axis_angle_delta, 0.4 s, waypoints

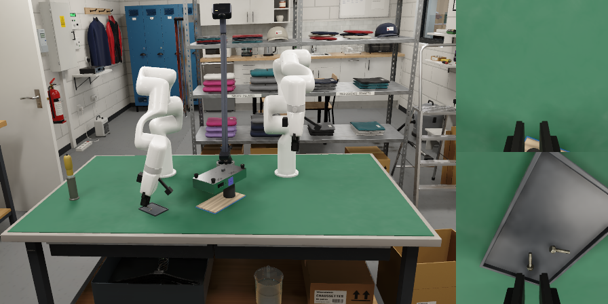R 474 -317 41, -3 -31 -95, 99 -10 0, 14. L 402 344 270, 0 0 -100, 98 -18 0, 14. Camera 2058 201 797, -94 -8 -32, -8 100 -3

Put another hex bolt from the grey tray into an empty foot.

right position: -0.1 0.1 -0.9
left position: 0.0 0.0 0.0
